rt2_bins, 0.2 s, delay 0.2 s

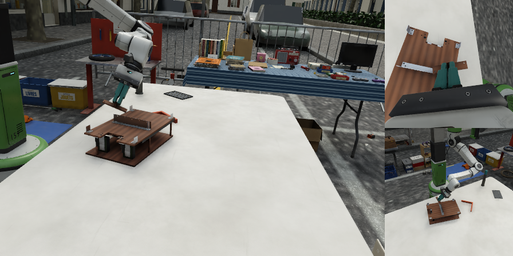R 668 -346 928, -22 -60 -77, -94 -10 34, 7. Base. Camera 1058 -1394 1266, -10 93 -36, 99 13 7

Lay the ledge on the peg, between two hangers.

0 133 99 118 116 105 106 255 128 128 128
